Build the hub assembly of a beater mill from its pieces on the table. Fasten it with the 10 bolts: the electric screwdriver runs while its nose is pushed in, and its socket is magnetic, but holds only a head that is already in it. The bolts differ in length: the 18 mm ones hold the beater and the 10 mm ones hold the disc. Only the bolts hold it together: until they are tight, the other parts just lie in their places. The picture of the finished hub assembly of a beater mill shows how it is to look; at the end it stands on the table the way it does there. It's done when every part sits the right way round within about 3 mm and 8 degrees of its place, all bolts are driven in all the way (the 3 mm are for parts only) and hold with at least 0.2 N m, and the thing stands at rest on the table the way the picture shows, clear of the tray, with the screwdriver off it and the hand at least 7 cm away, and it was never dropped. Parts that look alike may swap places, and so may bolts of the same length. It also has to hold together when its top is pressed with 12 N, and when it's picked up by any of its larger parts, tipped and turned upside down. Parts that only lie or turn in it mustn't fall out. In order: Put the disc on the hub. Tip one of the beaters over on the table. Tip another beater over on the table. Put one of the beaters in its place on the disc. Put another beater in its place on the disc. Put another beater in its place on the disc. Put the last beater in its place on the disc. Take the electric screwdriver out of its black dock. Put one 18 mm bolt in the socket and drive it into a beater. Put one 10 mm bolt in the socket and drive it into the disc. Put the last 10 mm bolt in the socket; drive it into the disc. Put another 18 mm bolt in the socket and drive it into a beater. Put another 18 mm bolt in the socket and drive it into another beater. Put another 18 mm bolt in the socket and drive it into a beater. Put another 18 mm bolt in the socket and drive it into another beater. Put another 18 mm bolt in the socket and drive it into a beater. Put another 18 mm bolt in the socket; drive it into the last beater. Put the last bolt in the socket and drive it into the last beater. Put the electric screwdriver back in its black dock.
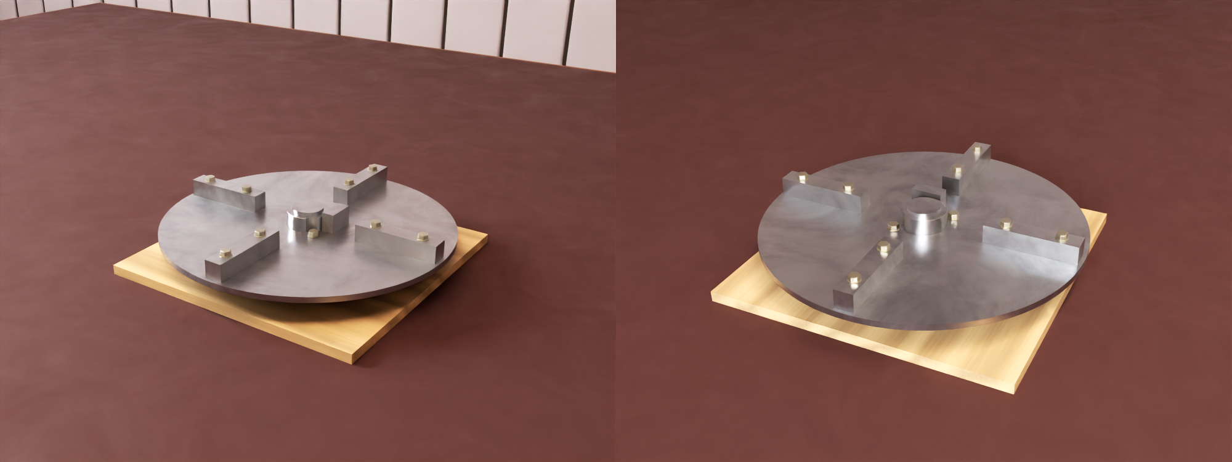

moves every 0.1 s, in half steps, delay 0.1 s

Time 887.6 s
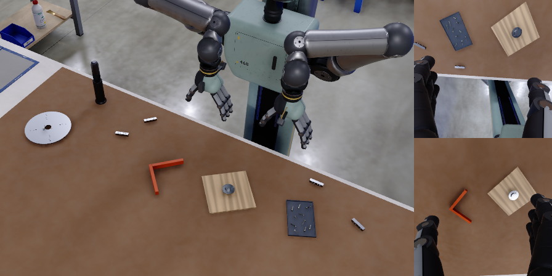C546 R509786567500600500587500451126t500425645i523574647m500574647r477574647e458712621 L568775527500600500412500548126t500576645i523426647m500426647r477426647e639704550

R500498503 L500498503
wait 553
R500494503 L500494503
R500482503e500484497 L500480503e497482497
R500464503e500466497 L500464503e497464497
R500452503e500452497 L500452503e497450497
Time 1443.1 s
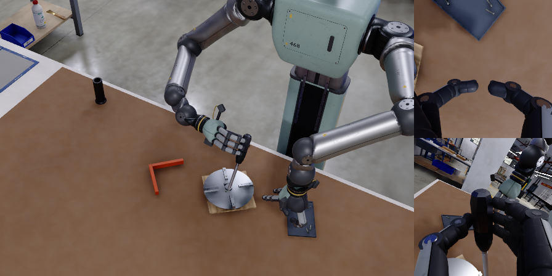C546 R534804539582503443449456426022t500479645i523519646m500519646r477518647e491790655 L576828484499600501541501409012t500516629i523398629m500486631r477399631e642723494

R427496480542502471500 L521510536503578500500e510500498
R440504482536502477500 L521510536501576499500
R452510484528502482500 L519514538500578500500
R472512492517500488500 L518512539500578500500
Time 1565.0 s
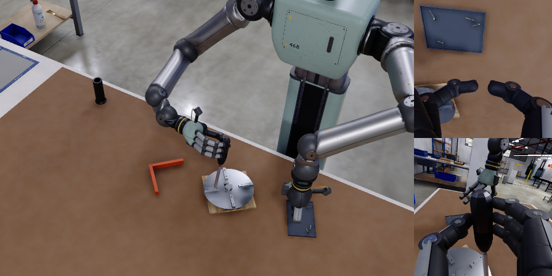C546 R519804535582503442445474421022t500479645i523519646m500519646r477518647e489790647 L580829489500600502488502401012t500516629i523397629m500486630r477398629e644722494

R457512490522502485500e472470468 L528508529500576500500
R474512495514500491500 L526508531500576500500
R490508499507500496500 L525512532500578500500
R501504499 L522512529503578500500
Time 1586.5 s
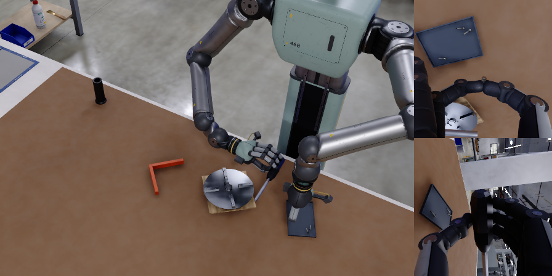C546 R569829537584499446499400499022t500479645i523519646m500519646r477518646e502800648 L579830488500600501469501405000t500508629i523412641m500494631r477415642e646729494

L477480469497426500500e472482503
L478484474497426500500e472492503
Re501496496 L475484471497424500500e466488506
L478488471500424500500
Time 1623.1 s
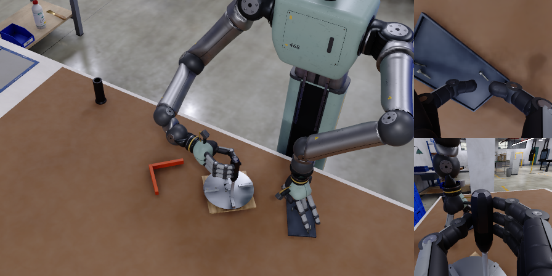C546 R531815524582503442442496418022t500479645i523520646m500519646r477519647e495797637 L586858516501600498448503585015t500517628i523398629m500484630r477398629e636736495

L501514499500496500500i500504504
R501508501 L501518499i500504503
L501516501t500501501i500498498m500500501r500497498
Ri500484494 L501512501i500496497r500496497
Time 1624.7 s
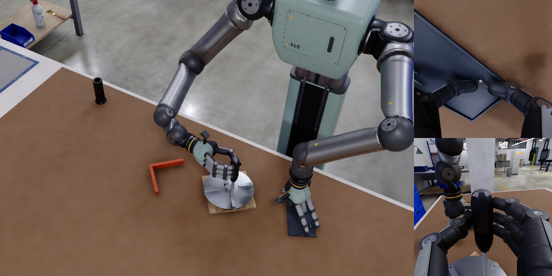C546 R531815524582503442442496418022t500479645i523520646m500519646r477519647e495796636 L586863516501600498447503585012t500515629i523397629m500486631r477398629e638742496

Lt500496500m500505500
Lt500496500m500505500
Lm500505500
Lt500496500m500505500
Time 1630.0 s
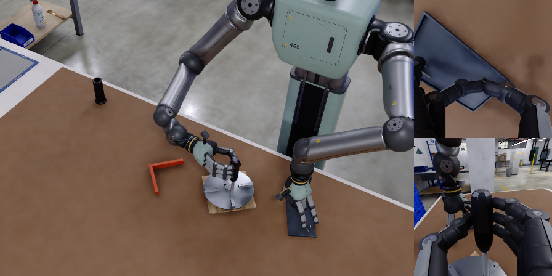C546 R530815524582503442442496418022t500479645i523520646m500519646r477519647e495796637 L586858516502600497446503584000t500509629i523416642m500495631r477407637e640742495

L503488500
L503476500
L501466501
L501458501500498500500
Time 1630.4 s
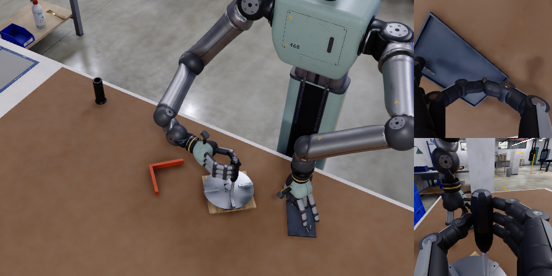C546 R531815524582503442442496418022t500479645i523520646m500519646r477519647e495796637 L586853516501600497446503584000t500509629i523416642m500495631r477407637e642739495

L503452497500494500500
L501456490500482500500
L500462483500470500500
L498474476501454499500
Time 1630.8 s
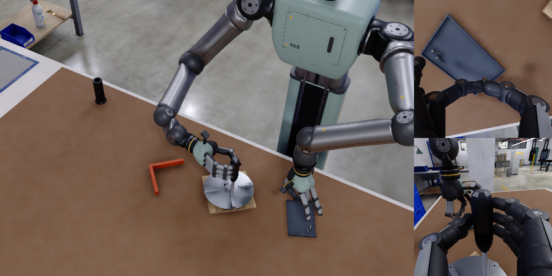C546 R531815524582503442442496418022t500479645i523520646m500519646r477519647e495796637 L586844514502600497436503577000t500509629i523416642m500495631r477407637e644734494

L495478465500438500500
L496486460500432500500
L496488460501430501500
L496488460501426501500
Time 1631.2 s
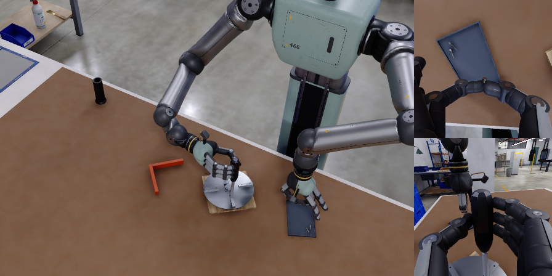C546 R530815524582503442442496418022t500479645i523520646m500519646r477519647e495796637 L585840506502600499407502537000t500509629i523416642m500495631r477407637e647734494

L495486459500426500500e506498500
L496486458499426501500
L495484456499428501500
L498486456500426500500
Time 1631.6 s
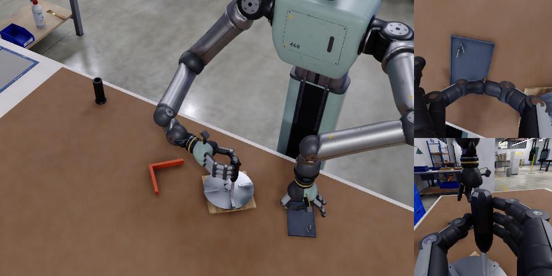C546 R530815524582503442442496418022t500479645i523520646m500519646r477519647e495796636 L584837496502600500402502483000t500509629i523416642m500495631r477407637e650734494

L496488458500426500500
L498490459499428501500
L496488460499428501500
L495488459499428501500e492494500
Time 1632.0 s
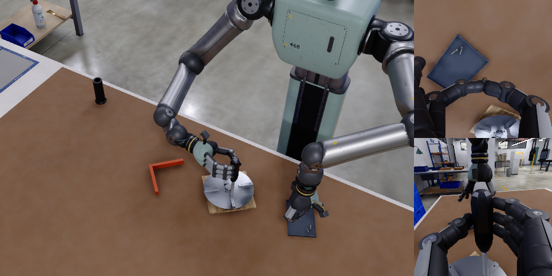C546 R531815524582503442442496418022t500479645i523520646m500519646r477519647e495796636 L584835487501600501425501434000t500509629i523416642m500495631r477407637e651736494

Re501506499 L495486459499426501500e484482499
L495486459497426500500e484482499
L496488460499426499500e483486500
Re500498497 L496486458500426500500
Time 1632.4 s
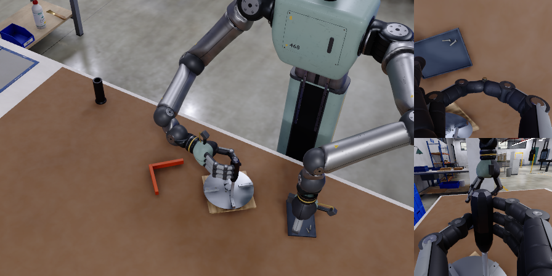C546 R531815524582503442442496418022t500479645i523520646m500519646r477519647e495798637 L582833478500600500472500404000t500509629i523416642m500495631r477407637e648732493

L496488458500428500500e482488502
Re501488496 L496486460499434501500
L498492470499444499500t500497498
L497488477497458500500
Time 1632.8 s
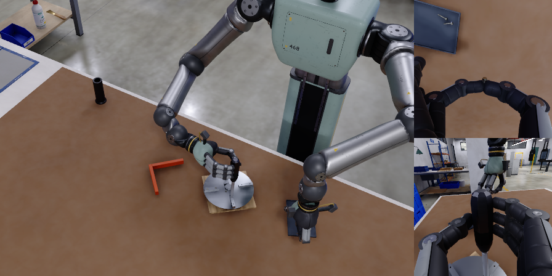C546 R530815524581503442442496418023t500479645i523520646m500519646r477519647e495798637 L582830470500600500516500401000t500509629i523416642m500495631r477407637e646730494

L500498489500472500500
R502508504 L501494493499486501500e493496502
Re500500497
Le493498502
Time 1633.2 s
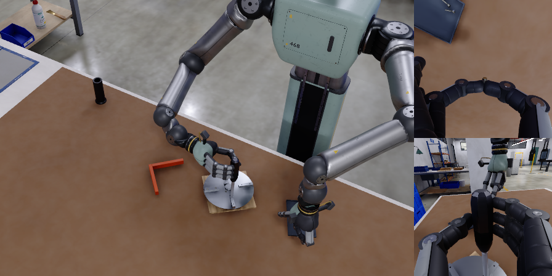C546 R530815524582503442442496418023t500479645i523520646m500519646r477519647e495795636 L581829467500600499534499406000t500509629i523416642m500495631r477407637e645730494

Lm500504498
L499494499500500500500
hold
L501500501
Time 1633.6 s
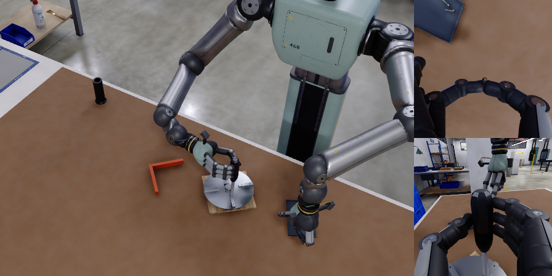C546 R530815524582503442442496418023t500479645i523520646m500519646r477519647e495797637 L581829467500600499534499406000t500509629i523416642m500495631r477407637e644730494

hold
hold
hold
hold
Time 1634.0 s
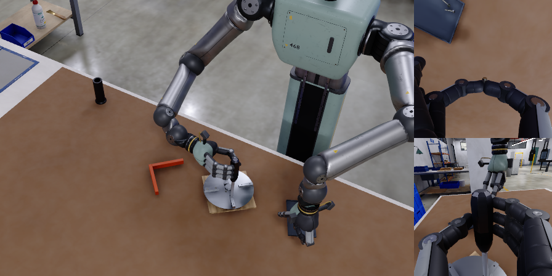C546 R530815524582503442442496418023t500479645i523520646m500519646r477519647e495797637 L581829468500600499534499406000t500509629i523416642m500495631r477407637e644730494

hold
R503506503 L492498506500496500500
R502502504 L482500513500488500500
R502498504 L467500523500478500500e465502505
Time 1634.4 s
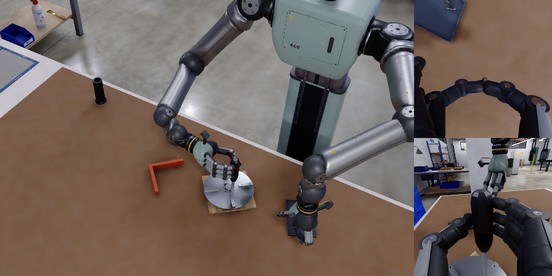C546 R531815524582503442442496418023t500479645i523520646m500519646r477519647e495797637 L580829468500600499537499407000t500509629i523416642m500495631r477407637e643730494

R502494504e499498501 L448500534500468500500e448494508
R503484506 L432500543500458500500
R504474507497500503500 L425502547500454500500e428508517
R514462508487500507500i500485495r500484494 L423498548499452501500e423498523
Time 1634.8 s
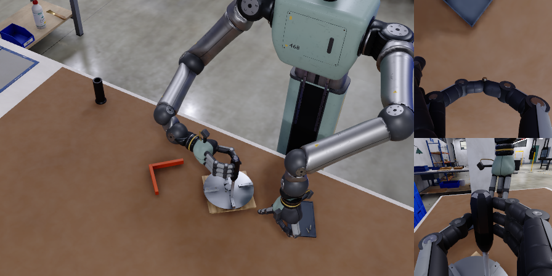C546 R531813525582504442442496418023t500479645i523519646m500519646r477519647e495797638 L568830475501600500559500419000t500509629i523416642m500495631r477407637e634731495

R529468516480500512500e506500520 L426504551500452500500
R544478523471498519500 L436506550500458500500e430506527
R559490528462498525500e515518534 L445508549500466500500e440500525
R562492531457498528500 L460494542499478501500
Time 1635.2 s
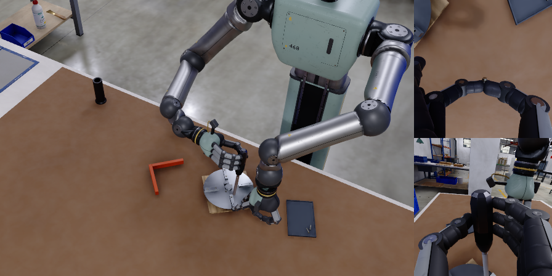C546 R539807529582502442445471421023t500479645i523520646m500519646r477518647e497799645 L550831486501600500583499445000t500509629i523416642m500495631r477407637e616731501

R564502534454498531500 L480496541500488503500
R564514531454498531500 L494500533
R560516524454498531500r500485495 L498498520
R554524521454498531500 L499498510
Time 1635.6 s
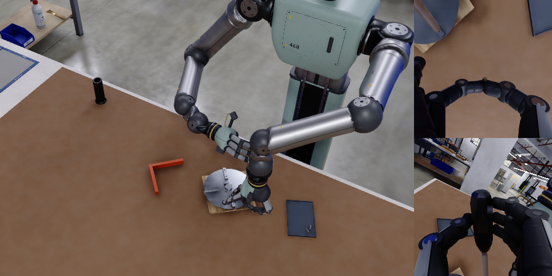C546 R552810535582501443457435437023t500479645i523519646m500519646r477518647e500799652 L547831493500600500586500450000t500509629i523416642m500495631r477407637e614731502

R553530520454496531500t500527488
R548536516454496531500
R544540509455498529500
R542544502454498531500
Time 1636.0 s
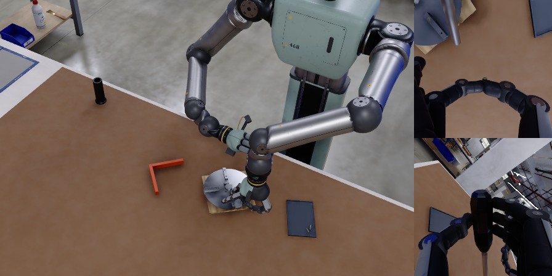C546 R561816539583500444473413460022t500478645i523519646m500519646r477518647e502800654 L546831494500600500586500449000t500509629i523416642m500495630r477407637e614731503

R538544498455498532500
R532542492458498529500r500486495
R528538488461498526500
R518526490472500520500
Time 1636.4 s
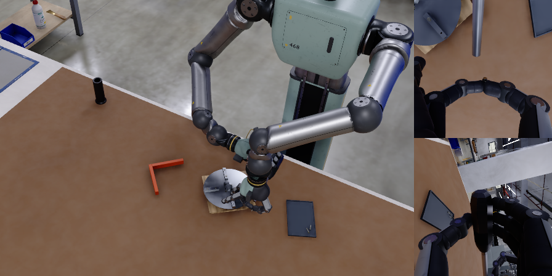C546 R569827537584499446495400494022t500478645i523519646m500519646r477518647e503802649 L546831493500600500586500449000t500509629i523416642m500495630r477407637e614731503

R511518494482500513500
R506510500490500507500
hold
hold
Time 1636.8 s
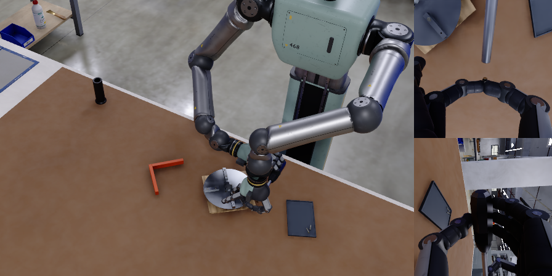C546 R570830536584500446501400503022t500478645i523519646m500519646r477518647e503802647 L546831493500600500586500449000t500509629i523416642m500495630r477407637e614731502

hold
R503498500
hold
Lm500503499
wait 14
Lt500497498
